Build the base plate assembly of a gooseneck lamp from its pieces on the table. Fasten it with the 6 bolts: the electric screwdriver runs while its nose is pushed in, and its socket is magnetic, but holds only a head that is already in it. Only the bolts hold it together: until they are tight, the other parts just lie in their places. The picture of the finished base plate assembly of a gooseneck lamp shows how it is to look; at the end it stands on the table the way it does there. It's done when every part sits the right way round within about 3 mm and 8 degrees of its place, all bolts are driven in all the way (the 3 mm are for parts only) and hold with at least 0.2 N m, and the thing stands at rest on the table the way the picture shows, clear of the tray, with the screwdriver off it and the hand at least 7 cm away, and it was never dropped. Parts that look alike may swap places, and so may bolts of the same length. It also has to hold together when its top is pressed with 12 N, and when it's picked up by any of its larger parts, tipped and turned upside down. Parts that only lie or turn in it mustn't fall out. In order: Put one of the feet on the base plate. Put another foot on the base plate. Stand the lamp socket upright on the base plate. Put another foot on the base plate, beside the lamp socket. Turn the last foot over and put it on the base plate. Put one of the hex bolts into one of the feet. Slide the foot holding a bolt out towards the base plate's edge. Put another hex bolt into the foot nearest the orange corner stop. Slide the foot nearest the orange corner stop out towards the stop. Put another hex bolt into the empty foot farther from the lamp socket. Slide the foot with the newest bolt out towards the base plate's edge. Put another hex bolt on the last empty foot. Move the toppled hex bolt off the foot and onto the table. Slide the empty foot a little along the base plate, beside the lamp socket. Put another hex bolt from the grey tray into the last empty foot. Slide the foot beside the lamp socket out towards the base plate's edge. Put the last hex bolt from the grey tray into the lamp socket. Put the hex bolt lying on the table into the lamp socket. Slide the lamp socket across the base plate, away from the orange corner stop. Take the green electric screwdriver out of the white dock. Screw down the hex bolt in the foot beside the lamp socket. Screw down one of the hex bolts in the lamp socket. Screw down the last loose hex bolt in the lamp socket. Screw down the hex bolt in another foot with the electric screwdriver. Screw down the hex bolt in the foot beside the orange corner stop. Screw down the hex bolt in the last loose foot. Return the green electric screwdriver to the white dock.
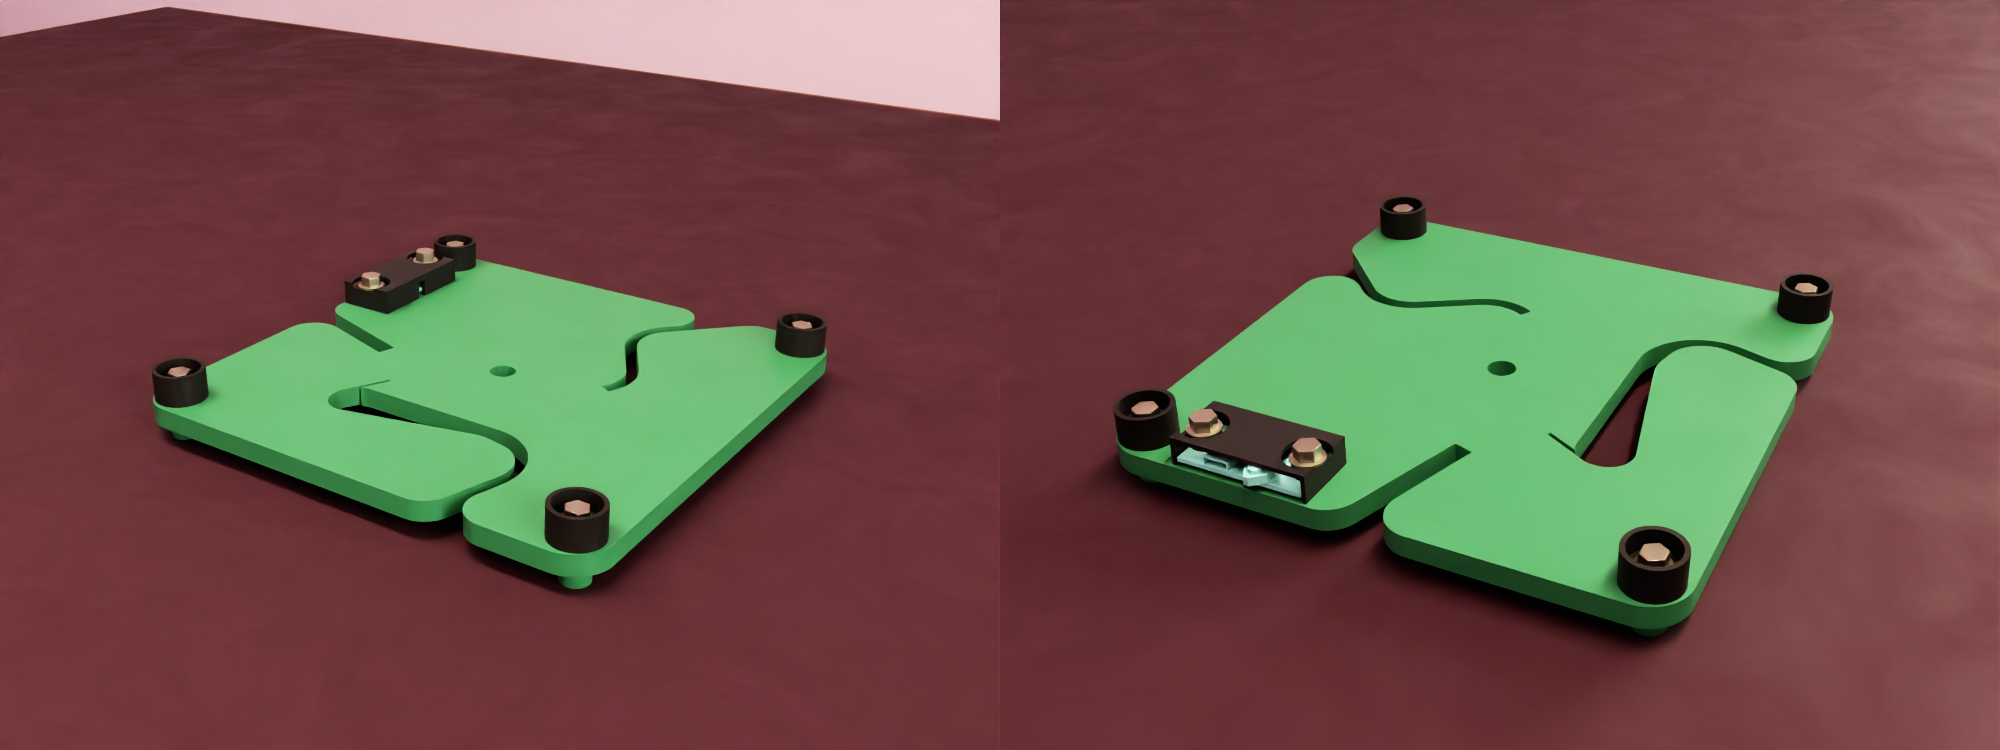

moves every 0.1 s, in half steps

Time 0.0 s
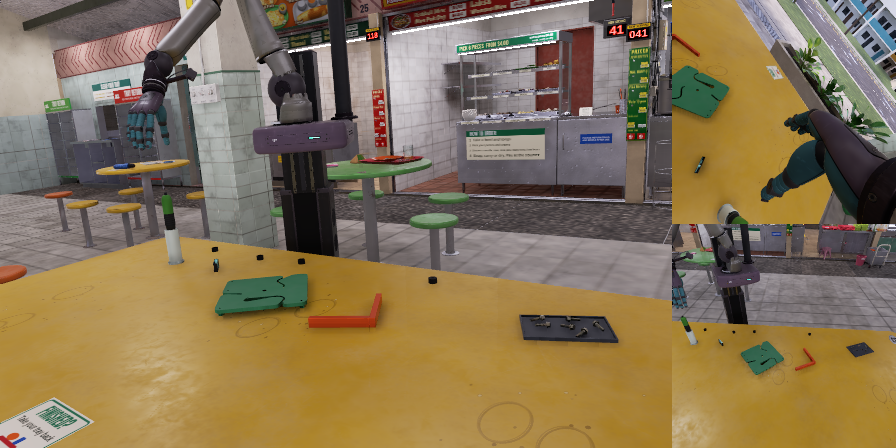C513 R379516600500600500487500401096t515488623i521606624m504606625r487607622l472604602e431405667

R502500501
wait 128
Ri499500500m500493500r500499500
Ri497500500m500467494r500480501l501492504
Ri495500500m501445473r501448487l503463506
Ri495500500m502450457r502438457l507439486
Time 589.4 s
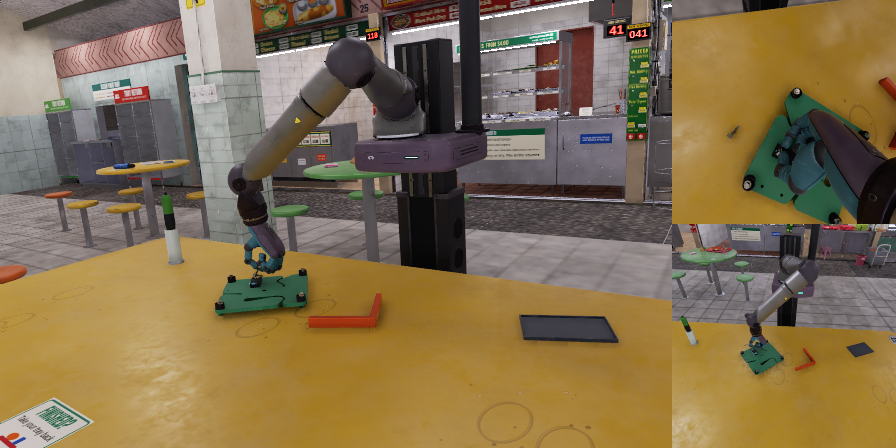C513 R442597558450586513587550503000t517535606i519555608m506543571r490540564l478539558e507482526

R503502502
R502502501t501501500
R502502501
R502504501
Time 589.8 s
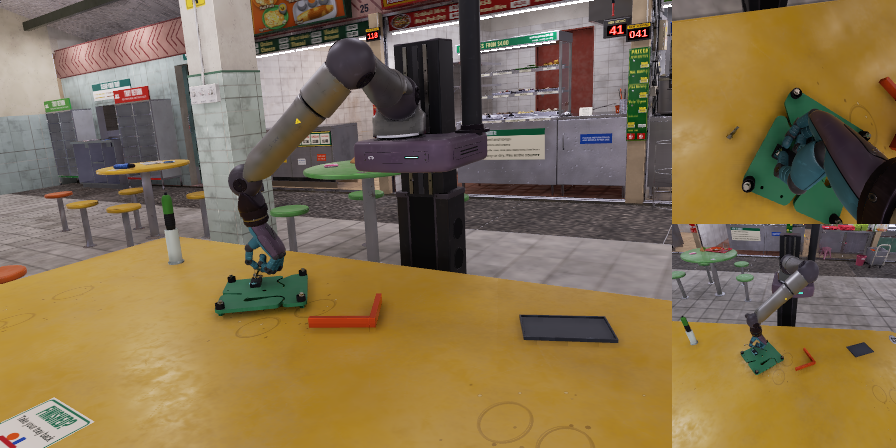C513 R443597558450586513587550503000t517535607i519555608m506543572r490540564l478539558e507482526

R501504503
R501504503
R501504503
hold
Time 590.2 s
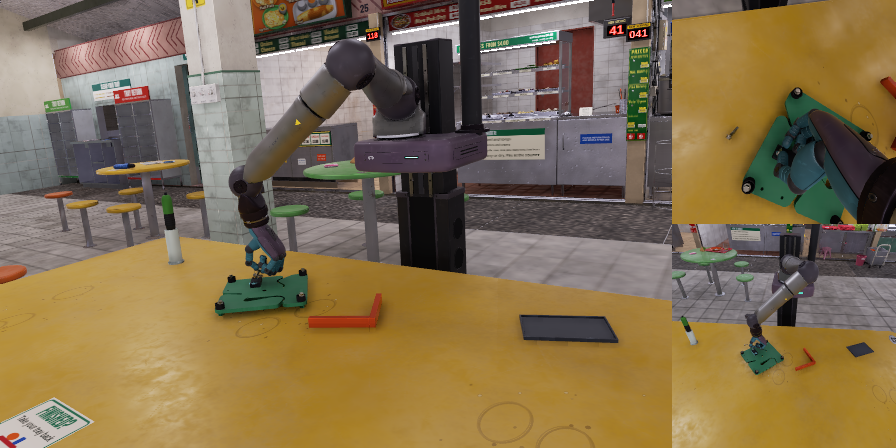C513 R443598558450586513587550503000t518535607i519555608m506543572r490540564l478539558e507483526

R502502501
R502500501501500496500
R502500501500500490500
R501498503500500486500i500499500
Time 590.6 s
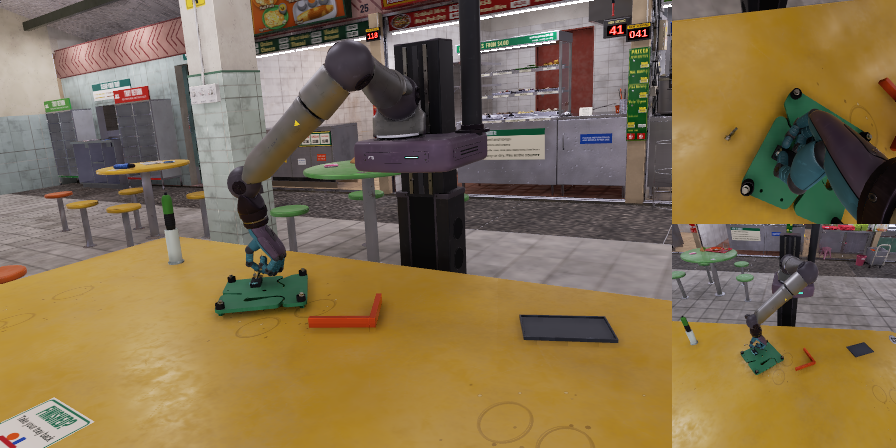C513 R443598557453587513588547503000t518535607i519555607m506543572r490540564l478539558e507483526

R498498503500500486500
R498498503501500484500
R497496501501500484500t500501499
R498496503501500484500
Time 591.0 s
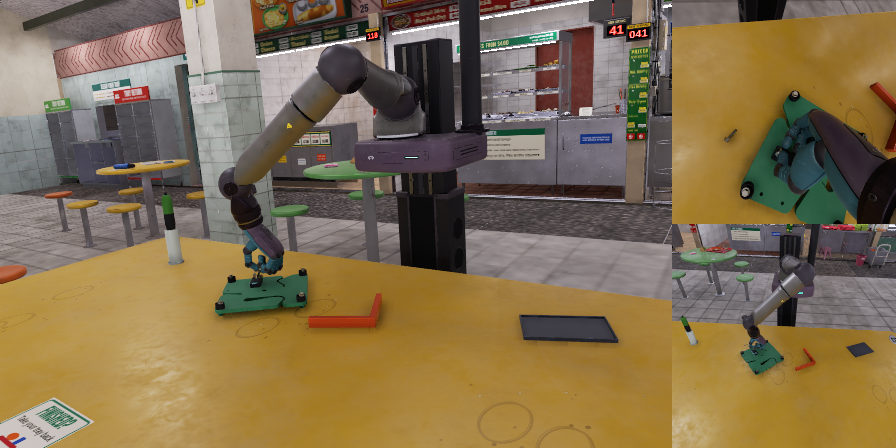C513 R443598558461591514592539503000t518535606i519554608m506543572r490540564l478539558e503484527

R497496501500500486500
R498498503500500486500t500501500
R498498503500500486500i500501500
R499498502500500486500
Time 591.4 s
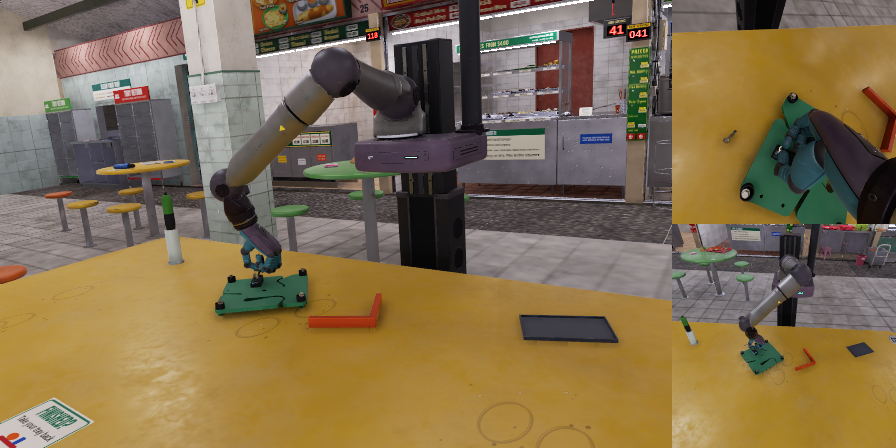C513 R443598558468594514595532503000t518536606i519555608m506543572r490540564l478539558e499486529

R497498501500500486500
R497498501500500486500
R497498501500500486500t500502500i500501500m500500502r500500502l500500502
R496498502500500486500
